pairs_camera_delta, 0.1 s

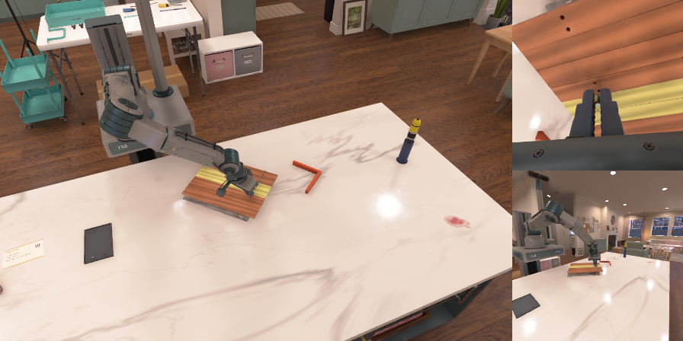R -25 83 1312, 29 50 81, -78 -37 51, 6. Base. Camera 1047, -1 -71 -70

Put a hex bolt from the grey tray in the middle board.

position x=+0 y=+2 z=+2 rotation rx=+0.0 ry=-0.1 rz=+0.1 grip=-6 | base forward=+0 left=+0 turn_left=+0.0
